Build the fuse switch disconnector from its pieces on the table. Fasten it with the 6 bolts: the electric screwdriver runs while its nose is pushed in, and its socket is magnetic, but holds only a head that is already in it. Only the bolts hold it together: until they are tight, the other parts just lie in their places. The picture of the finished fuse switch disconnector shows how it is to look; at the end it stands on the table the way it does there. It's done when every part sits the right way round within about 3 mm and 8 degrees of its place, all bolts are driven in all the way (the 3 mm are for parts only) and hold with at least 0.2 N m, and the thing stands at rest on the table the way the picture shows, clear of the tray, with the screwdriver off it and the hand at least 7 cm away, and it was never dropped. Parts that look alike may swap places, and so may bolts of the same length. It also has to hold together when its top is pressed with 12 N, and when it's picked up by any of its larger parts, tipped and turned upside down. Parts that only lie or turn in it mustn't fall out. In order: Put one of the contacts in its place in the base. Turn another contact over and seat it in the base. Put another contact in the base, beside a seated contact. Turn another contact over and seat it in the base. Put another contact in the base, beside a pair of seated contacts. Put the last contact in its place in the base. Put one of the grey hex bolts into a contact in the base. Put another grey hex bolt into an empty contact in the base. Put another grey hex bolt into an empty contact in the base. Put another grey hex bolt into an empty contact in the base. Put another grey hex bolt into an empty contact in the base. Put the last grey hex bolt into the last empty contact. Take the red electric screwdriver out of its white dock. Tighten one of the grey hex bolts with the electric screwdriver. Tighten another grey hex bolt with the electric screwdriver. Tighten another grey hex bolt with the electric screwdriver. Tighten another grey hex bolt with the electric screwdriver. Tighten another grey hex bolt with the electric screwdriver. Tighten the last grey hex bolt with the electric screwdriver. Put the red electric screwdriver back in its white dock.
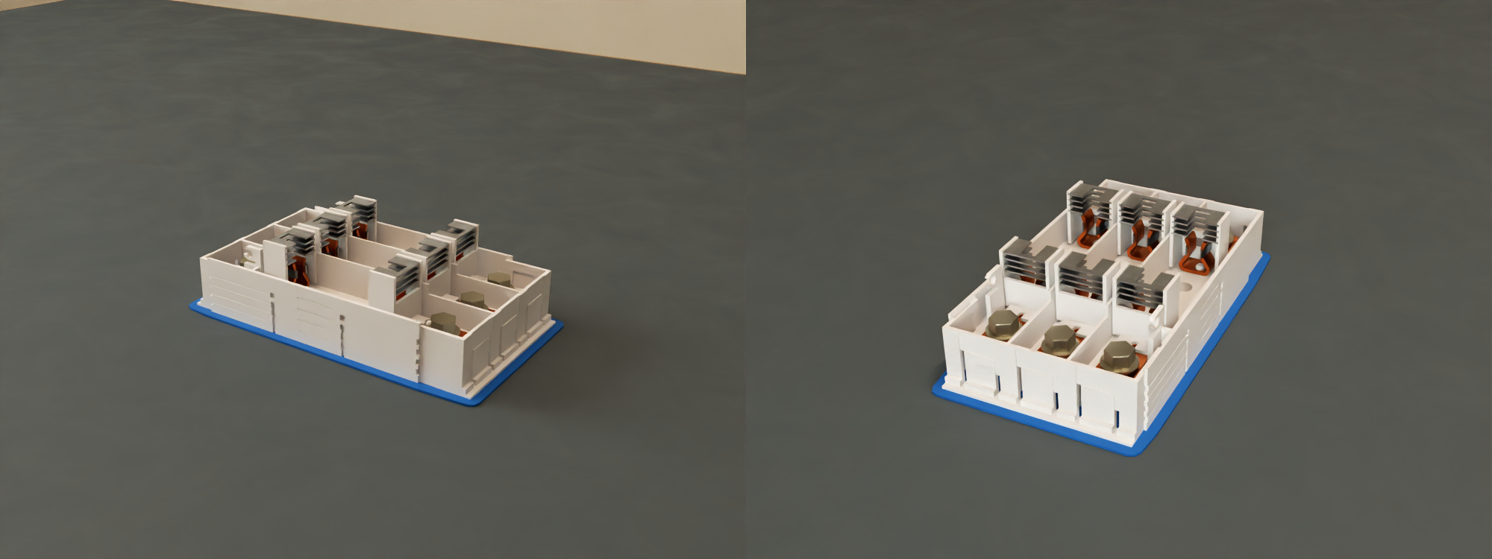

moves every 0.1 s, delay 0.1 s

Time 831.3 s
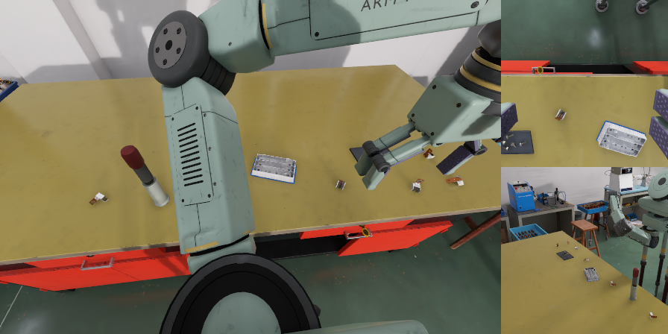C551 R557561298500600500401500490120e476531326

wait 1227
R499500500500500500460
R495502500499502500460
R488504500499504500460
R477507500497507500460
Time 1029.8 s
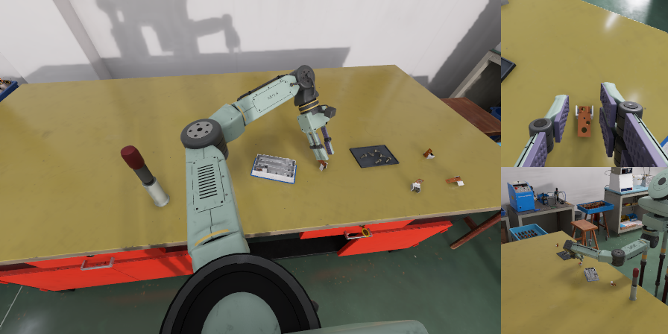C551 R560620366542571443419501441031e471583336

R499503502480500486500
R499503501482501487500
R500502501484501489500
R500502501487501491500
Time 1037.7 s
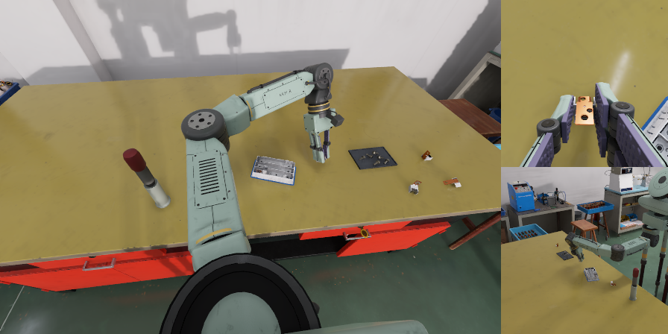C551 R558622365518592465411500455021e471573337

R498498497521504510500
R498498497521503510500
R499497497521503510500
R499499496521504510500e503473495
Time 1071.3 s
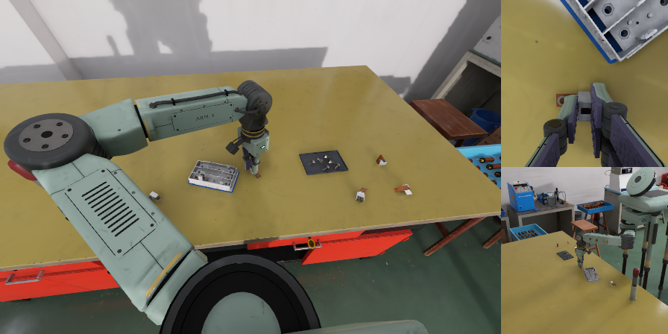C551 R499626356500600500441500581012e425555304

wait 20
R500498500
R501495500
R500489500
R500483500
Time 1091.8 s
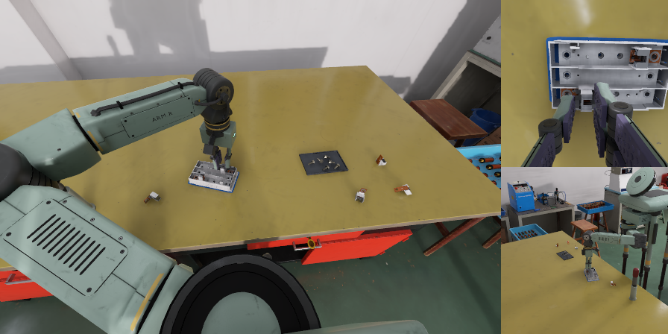C551 R477615353498600502403498523019e415552287

R533492491502502499500e508491511
R541497490503502499512
R546500488503503499500
R548502488503503499500e515495523
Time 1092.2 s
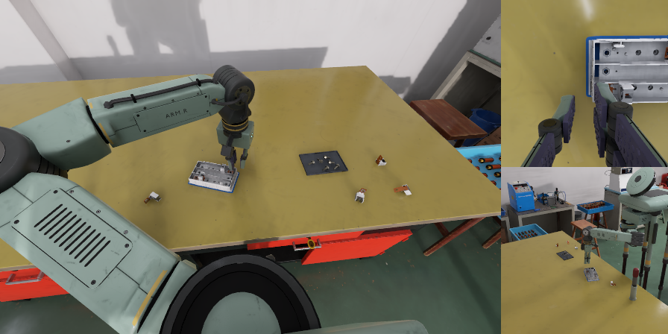C551 R492613348499600505404498527026e419549293

R548501488503503498500
R550501488503503498500
R550500488503504498500e523493527
R548501489503504498500
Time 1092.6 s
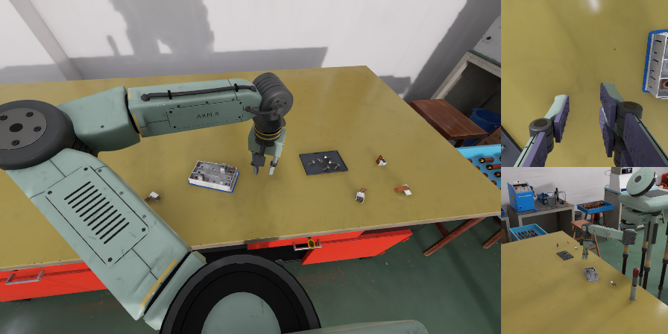C551 R510614344501600509405498530031e425547301

R548501489503503498500e526508533
R549502489503503498500
R549503488503503498500
R549502487504503498500
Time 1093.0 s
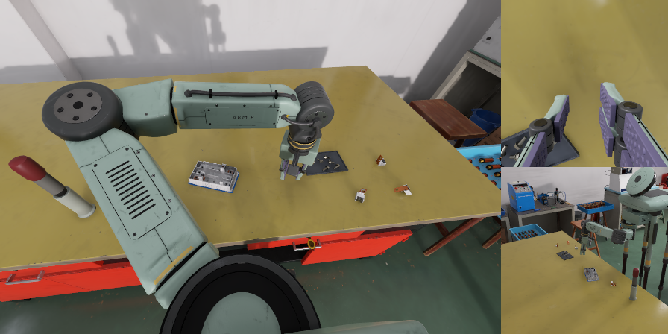C551 R532615338504599514406499535031e441548317

R549500486504503498500
R550500486503503498500
R549501486503503498500
R548501486503504497500
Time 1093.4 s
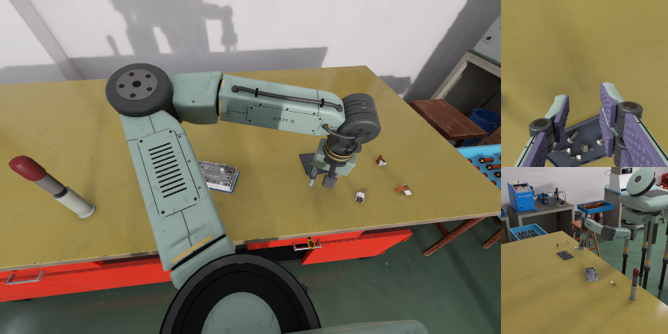C551 R552615332506598518408499539031e459546327

R548501486503504497500e545513521
R547501487503503498500
R542503489503503498500
R535502492
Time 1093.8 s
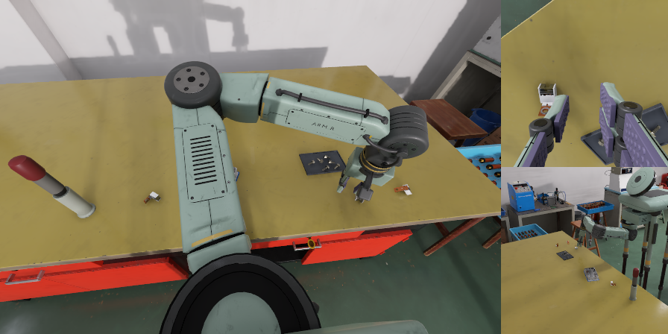C551 R571615327510597522410499543031e477549334

R523502494501501498500
R514501497501501499500
R506500498501501499500
hold
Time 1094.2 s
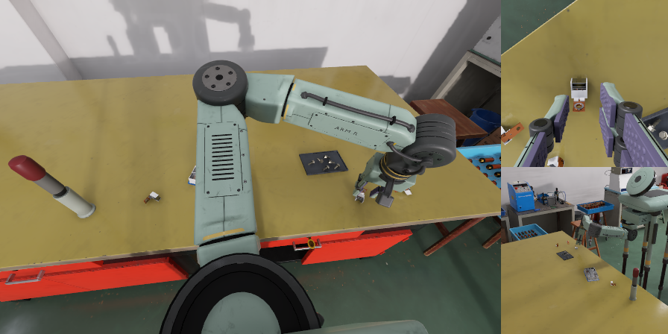C551 R578616325511597523410500544031e484550336

R500500500
hold
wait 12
R500501500
R501504501
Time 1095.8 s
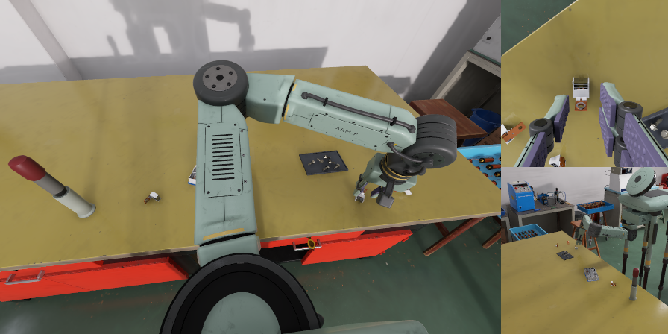C551 R578616325512597523410500545031e484550336

R502508502500499500500
R503512502
R504514501500499500500
R504515501
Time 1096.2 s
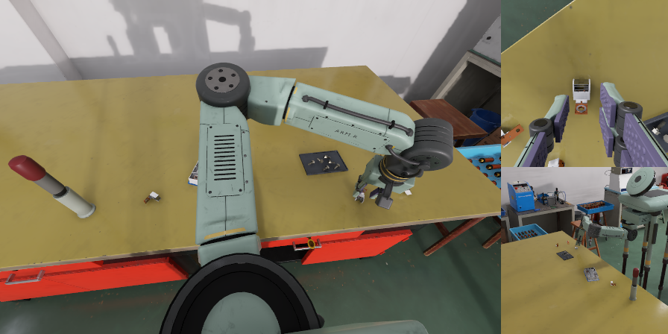C551 R579620326512597523410500544031e486552336

R503515501e504504502
R501514501
R500511500
R500510500
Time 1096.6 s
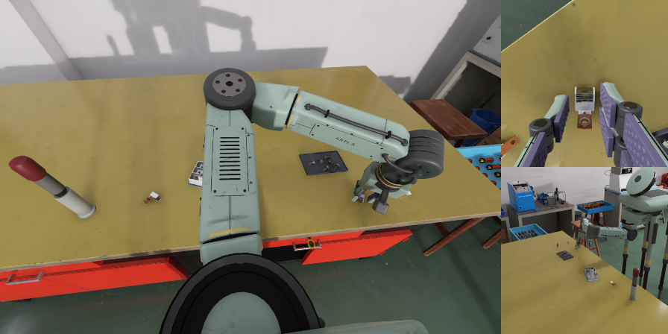C551 R580626326512597523410500543031e487555337

R500508500
R500506500
hold
R500501500
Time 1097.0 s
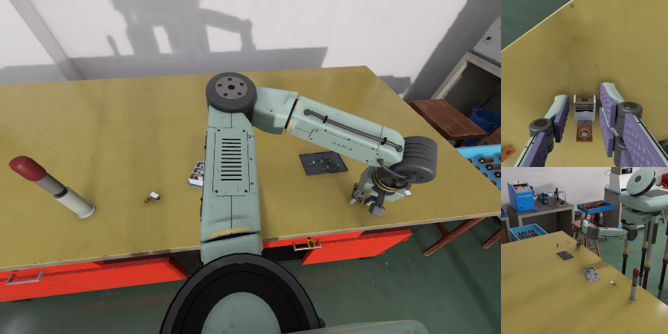C551 R580629326512597523410500543031e487556337

R500500500500500500480
hold
R500500500
hold
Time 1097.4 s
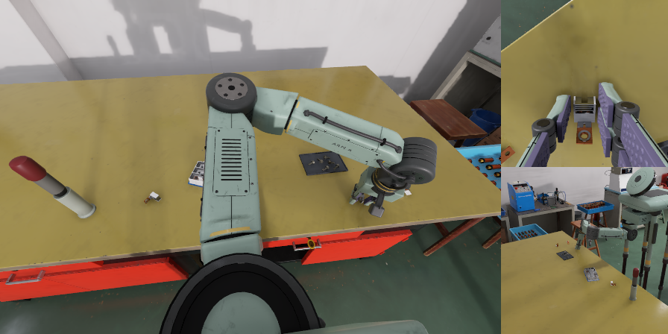C551 R580629326512597523410500543023e487556337

hold
hold
hold
hold
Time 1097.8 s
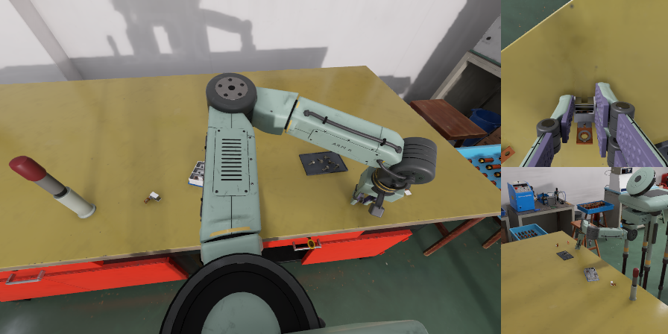C551 R580629326512597523410500543021e487556337

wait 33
R500499500
R500496500
R500491500
R500485500
R499479501499500500500
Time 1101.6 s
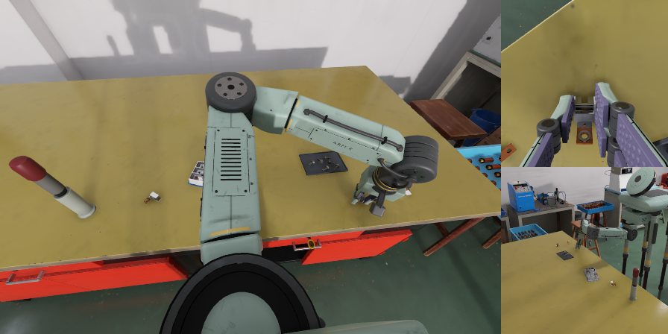C551 R580626326512597523410500543021e487555337

R496476502498502501500e493488496
R492478505496505502500
R485482509493509504500
R477487514489513507500
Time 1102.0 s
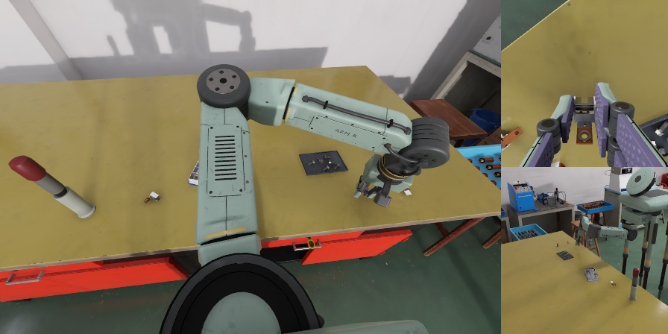C551 R578617327511598519412501548021e482552336

R470493518487518509500
R467498521485521511500
R466501521486522513500
R467501521487523515500e502504501
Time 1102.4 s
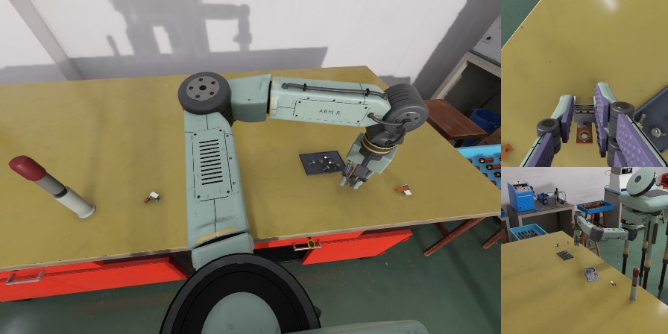C551 R567615334502600502424501565021e476556336

R467501521488523516500
R467501521489523517500e513486499
R467502520491523518500e515480498
R467501519493522518500e518474497
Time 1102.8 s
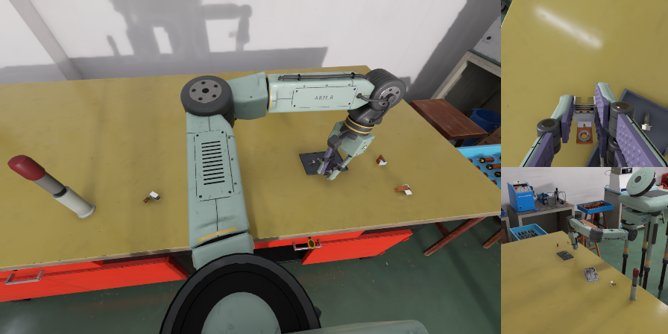C551 R552615344476596486452501588021e479553335

R466501518494522519500e517480497
R466500518495523519500
R466501518497523520500e514489498
R466501517498523520500e515480495
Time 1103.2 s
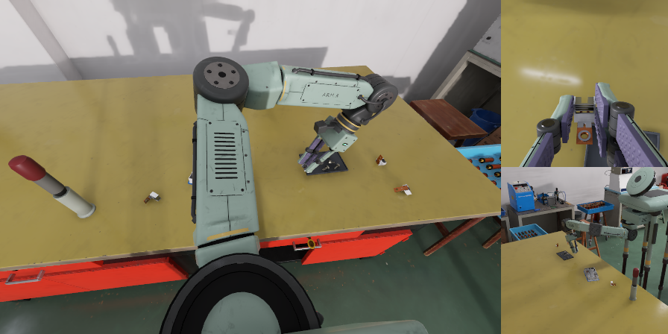C551 R538615351448585490482501598021e485547335

R466502517500523521500
R466503517501523520500
R465504518503523520500e502493497
R466503517505523519500
